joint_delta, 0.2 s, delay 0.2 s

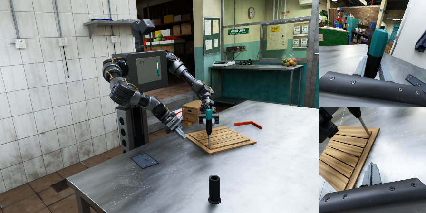R joints 77 30 -119 119 -23 -61 -41, 505 -107 59, 64 27 -72, 19 -96 -20, 2. L joints 48 15 -75 74 8 3 -129, 665 -80 160, 58 -81 0, -81 -58 0, 32. Torso joints 735. Base. Camera 1369 -1083 588, -71 66 -25, 69 72 -7

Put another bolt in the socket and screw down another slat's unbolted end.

R486466443456755586090501 L500498497488495511501468 T501 B500500500
